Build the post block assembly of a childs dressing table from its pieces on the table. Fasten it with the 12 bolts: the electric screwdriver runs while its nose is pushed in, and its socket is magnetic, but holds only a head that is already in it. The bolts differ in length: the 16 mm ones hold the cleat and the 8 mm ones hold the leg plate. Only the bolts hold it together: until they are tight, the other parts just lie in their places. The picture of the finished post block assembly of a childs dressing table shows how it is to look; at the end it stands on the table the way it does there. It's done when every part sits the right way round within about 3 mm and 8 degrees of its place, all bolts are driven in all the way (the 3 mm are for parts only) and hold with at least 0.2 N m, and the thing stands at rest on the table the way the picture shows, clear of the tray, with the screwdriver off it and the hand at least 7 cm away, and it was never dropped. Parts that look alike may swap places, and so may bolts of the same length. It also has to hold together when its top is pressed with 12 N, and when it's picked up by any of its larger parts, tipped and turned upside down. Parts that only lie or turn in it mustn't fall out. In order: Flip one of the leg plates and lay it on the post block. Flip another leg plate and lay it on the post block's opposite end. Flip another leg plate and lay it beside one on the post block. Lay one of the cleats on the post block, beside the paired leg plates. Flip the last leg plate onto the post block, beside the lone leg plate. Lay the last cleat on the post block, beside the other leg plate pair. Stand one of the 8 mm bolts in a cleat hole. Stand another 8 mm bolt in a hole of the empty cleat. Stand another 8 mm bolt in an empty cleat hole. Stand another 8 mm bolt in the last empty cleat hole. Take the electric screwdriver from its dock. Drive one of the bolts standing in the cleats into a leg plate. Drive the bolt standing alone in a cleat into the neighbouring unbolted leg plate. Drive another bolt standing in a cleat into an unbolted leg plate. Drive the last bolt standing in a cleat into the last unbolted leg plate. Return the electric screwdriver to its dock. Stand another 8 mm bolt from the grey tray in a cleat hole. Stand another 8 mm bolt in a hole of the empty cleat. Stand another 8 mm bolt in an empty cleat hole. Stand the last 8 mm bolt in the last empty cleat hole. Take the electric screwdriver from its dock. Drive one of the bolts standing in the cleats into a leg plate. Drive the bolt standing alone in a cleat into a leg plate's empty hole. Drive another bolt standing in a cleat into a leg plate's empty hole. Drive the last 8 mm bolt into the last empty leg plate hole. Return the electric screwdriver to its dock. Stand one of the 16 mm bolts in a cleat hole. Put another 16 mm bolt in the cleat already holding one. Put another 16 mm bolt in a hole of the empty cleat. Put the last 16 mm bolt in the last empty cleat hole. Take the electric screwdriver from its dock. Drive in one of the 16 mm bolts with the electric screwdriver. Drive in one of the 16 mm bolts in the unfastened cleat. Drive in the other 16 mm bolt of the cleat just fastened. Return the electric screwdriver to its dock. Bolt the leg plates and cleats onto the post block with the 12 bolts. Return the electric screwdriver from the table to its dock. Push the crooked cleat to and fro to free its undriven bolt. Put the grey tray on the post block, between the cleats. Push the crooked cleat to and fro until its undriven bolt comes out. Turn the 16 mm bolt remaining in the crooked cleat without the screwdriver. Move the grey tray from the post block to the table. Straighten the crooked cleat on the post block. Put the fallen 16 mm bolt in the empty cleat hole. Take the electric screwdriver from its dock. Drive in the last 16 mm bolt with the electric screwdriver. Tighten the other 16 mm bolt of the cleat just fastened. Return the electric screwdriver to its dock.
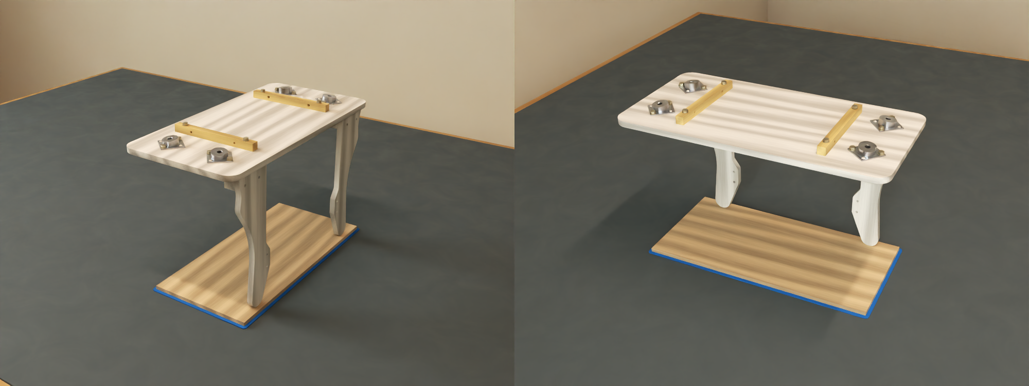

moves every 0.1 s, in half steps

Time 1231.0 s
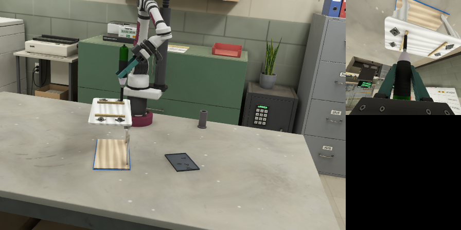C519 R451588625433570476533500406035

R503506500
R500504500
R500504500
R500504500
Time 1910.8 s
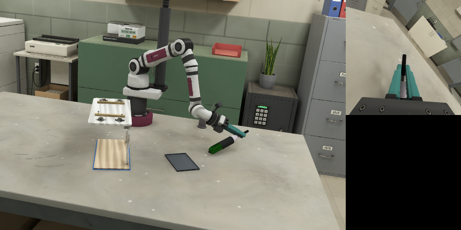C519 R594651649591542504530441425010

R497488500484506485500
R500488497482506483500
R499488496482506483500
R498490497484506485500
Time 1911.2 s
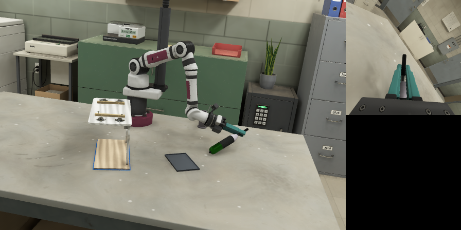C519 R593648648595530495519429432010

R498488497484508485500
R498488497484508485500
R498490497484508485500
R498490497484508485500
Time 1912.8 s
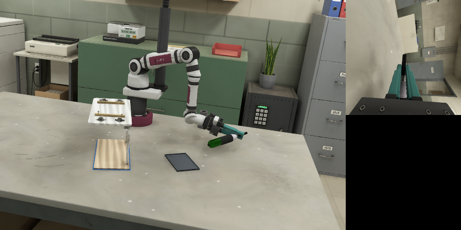C519 R592651647595521475514405472010

R500504500493500510500
R500502500495500506500
R500502500495500504500
hold
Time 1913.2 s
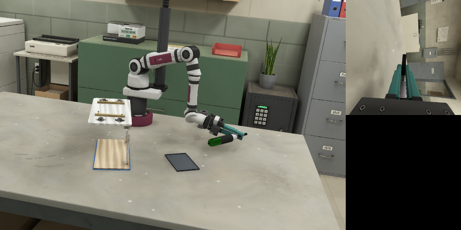C519 R592651647594523475517405474010

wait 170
R497498500497500502500
R497498500495498504500
R499498498494496505500
R499498498492494506500
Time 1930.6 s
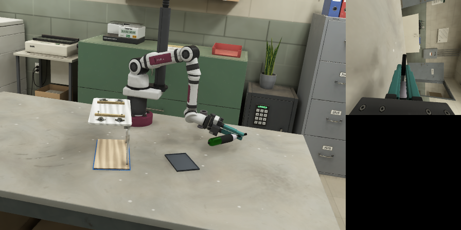C519 R592651647594524475518405476010

R497496500490492507500
R497496500487488510500
R496496498483486510500
R493494498481484512500
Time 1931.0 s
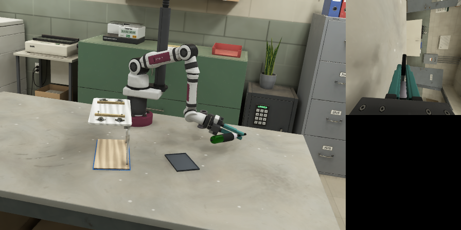C519 R592651646594527481524404487010

R492494499481482512500
R493492498478482511500
R493492498478482511500
R493492500480482510500
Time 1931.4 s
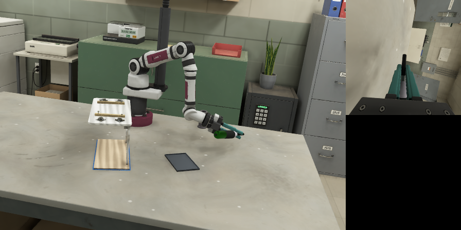C519 R590650646595530488531405502010

R493492500480482510500
R493492498479480508500
R495492496479480508500
R493492498478482507500
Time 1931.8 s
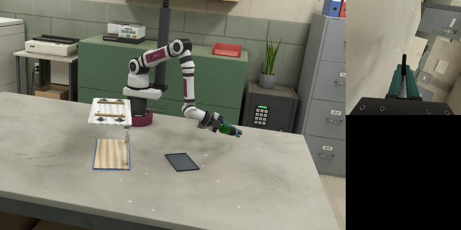C519 R589648646594535498535409522010

R492490499479482505500
R493490498479480505500
R493490498479480505500
R493490498479482505500
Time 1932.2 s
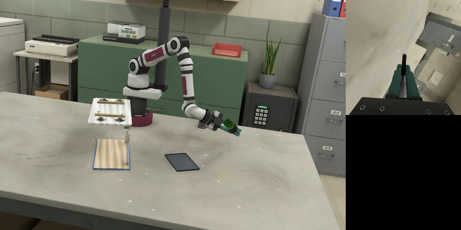C519 R587646645592539506533414540010

R494490499478482504500
R494490499478480504500
R493490498480480503500
R493490498480480503500
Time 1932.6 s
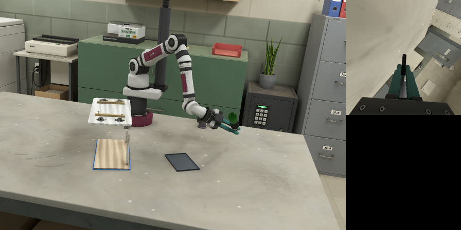C519 R586645645590542512529421554010

R493490498478480504500
R493488498479480505500
R493488498479482505500
R493488498478482504500
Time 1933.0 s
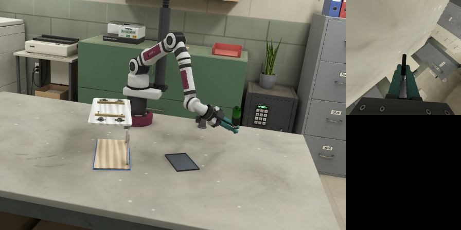C519 R584643645586547519521432570010

R492488496478482504500
R494488495478482504500
R494486495478482504500
R492488496478482504500
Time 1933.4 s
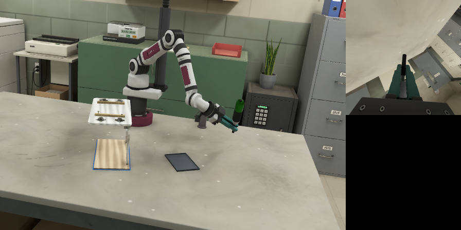C519 R583641644582553523513445582010

R492486496478482504500
R493486498478482501500
R492488499478482501500
R493488498477482499500
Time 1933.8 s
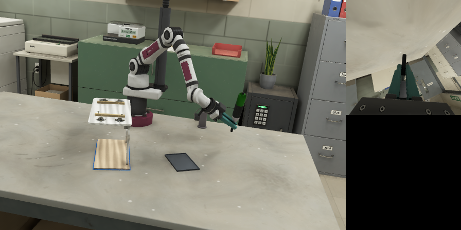C519 R582639643578557525503457590010

R492486496477482499500
R492486496477484499500
R492484496479484498500
R492484496479482498500
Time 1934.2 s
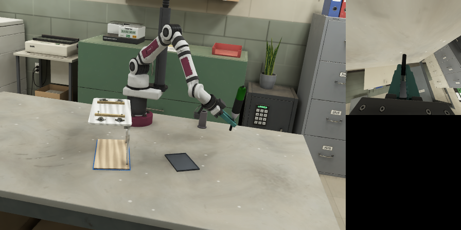C519 R580636643575561525490474596010

R492484496479482498500
R494484495479482495500
R492484493479484495500
R486480491482488496500
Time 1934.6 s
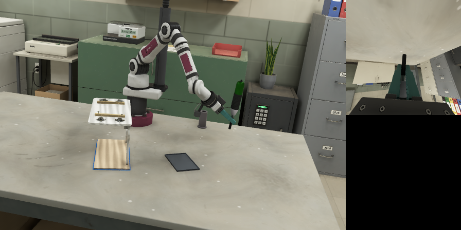C519 R578633642574563525478488597010

R479474485485494496500
R473470480489500498500
R468466477492506499500
R461462471494512499500
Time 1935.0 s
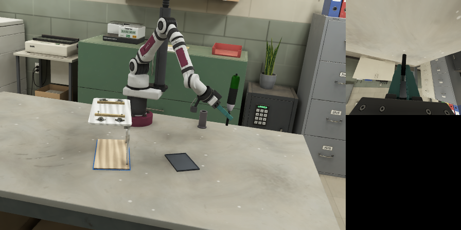C519 R573627638575564519476499597010

R455458466497516500500
R450454463500520500500
R447452459501524502500
R446452461501524502500
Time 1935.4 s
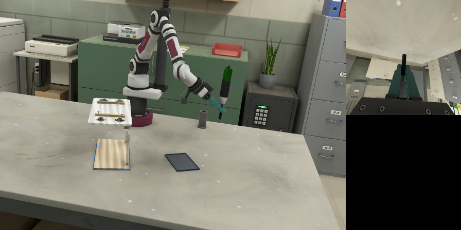C519 R563617630577564508490501599010

R447452459500524500500
R449452458500524500500
R450454460501524502500
R449452461500524500500
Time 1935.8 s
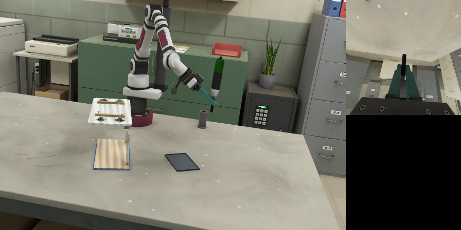C519 R553609622577564496505500600010

R447452459500524500500
R444456462500524500500
R440462462500526500500
R434468462500526500500
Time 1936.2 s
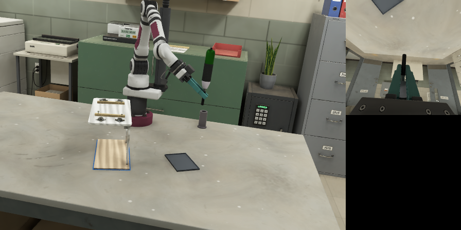C519 R540599613575563481524500597010

R430476462500526500500
R427484465500526500500
R425492469501526502500
R423498473501526502500
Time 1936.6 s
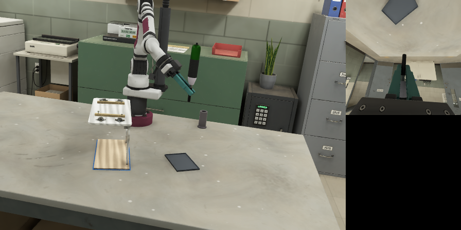C519 R525596606571563468541500591010

R420502472498528501500
R421502474498528501500
R420502472501528502500
R420502470501528502500
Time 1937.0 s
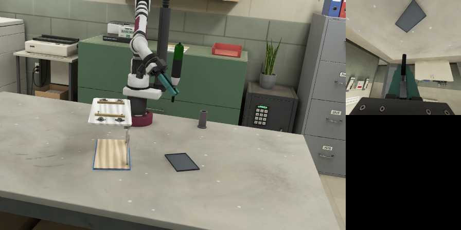C519 R509596600563563455558500582010

R434502474501522502500
R465500486500512500500
R489498496
hold
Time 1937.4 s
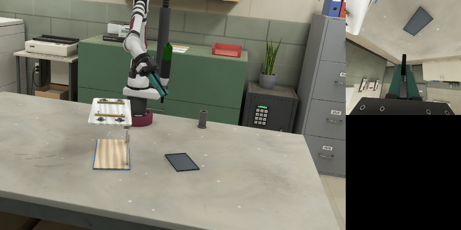C519 R500596597558563449566500575010

hold
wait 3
R497498500500502500500
R470500490500510500500
R438500481500520500500
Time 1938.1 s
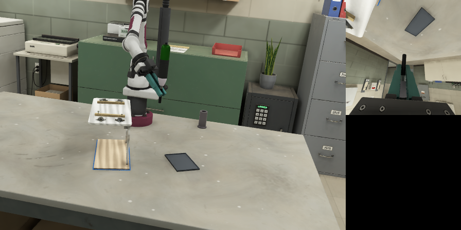C519 R498596596557564448568500574010

R420500472500526500500
R417500469500528500500
R419502471501528502500
R420504472500526503500
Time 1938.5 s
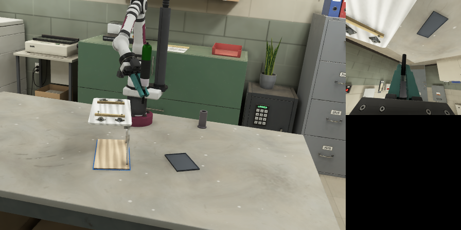C519 R480597589545564438581499558010

R427506475498524501500
R435508479498522501500
R445510483498520501500
R453512487498516501500
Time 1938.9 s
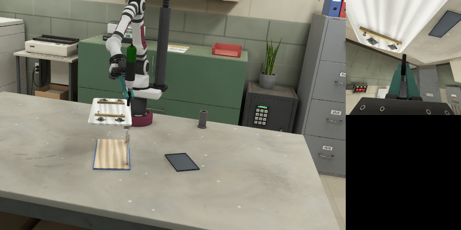C519 R467599585536563431589499546010

R467514492501510502500
R479514495501506502500
R490514497498504501500
R497514500
